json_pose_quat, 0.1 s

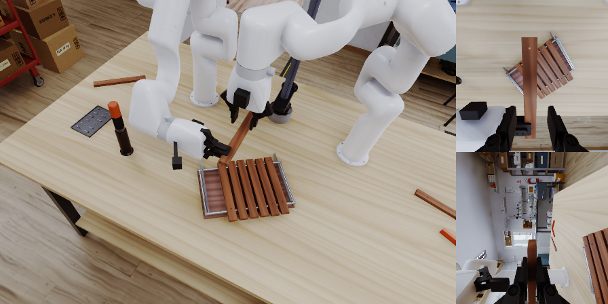R 487 -56 259, 0 100 0, 0 0 -100, 11. L 410 -29 331, 0 1 -100, 0 100 1, 46. Camera 958 134 887, -59 -21 -78, -42 90 8
{"right": {"position": [0.487, -0.056, 0.259], "rotation": [0.707, -0.707, 0.000, 0.000], "gripper": 0.011}, "left": {"position": [0.410, -0.029, 0.331], "rotation": [0.000, 0.001, 1.000, 0.004], "gripper": 0.046}}

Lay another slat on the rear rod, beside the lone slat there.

{"right": {"position": [0.488, -0.056, 0.259], "gripper": 0.000}, "left": {"position": [0.410, -0.032, 0.310]}}
